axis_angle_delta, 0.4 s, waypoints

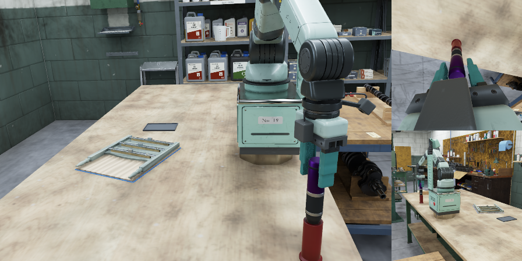R -62 562 961, 0 0 -100, 42 -91 0, 49. Camera 81 1213 1284, 13 -93 -33, -99 -12 -5

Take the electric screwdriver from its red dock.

position: 0.0 0.0 -2.4
